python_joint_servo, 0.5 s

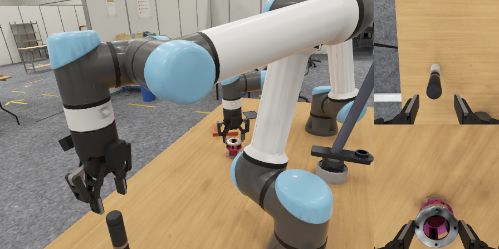R joints 37 14 115 126 91 -86, 382 -21 85, -2 -4 -100, -84 -53 4, 68. L joints -57 -14 112 98 90 -57, 386 667 283, 1 0 -100, 0 -100 0, 56. Camera 34 938 586, 48 -79 -38, -87 -49 -8
right.servo_j([0.637, 0.242, 2.008, 2.205, 1.591, -1.497])
right.gripper.move(0.068)
left.servo_j([-0.991, -0.248, 1.953, 1.710, 1.566, -0.991])
left.gripper.move(0.056)

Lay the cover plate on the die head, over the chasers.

right.servo_j([0.627, 0.229, 2.052, 2.283, 1.570, -1.508])
right.gripper.move(0.063)
